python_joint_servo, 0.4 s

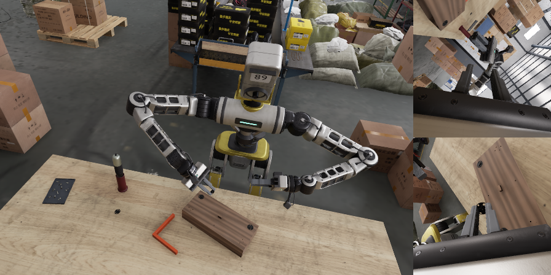R joints 116 57 -130 121 -46 37 -18, 366 -102 184, -2 70 -71, 76 -46 -47, 14. L joints 55 73 -75 131 -20 25 29, 331 66 247, 12 -99 -12, 54 -4 84, 34. Torso joints 381. Base. Camera 1078 -28 1077, -75 -12 -65, -21 97 7
right.servo_j([2.021, 1.003, -2.263, 2.108, -0.803, 0.638, -0.322])
right.gripper.move(0.014)
left.servo_j([0.958, 1.276, -1.313, 2.282, -0.343, 0.440, 0.501])
left.gripper.move(0.034)
torso.move(0.381)
base.move(0.000, 0.000, 0.000)

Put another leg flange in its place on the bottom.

right.servo_j([2.044, 0.831, -2.224, 2.052, -1.256, 0.957, 0.261])
right.gripper.move(0.012)
left.servo_j([0.966, 1.277, -1.314, 2.284, -0.344, 0.440, 0.510])
torso.move(0.379)
